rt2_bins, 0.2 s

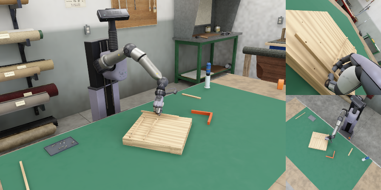R 591 -223 47, 0 0 -100, 23 -97 0, 0, tips 15 32 90, 16 48 91, 5 38 53, -9 36 47. Base. Camera 1242 -1239 654, -56 74 -37, 81 59 -4

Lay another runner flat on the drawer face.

0 141 131 127 127 128 130 255 128 128 128 128 128 128 128 128 128 128 128 128 128 128 128
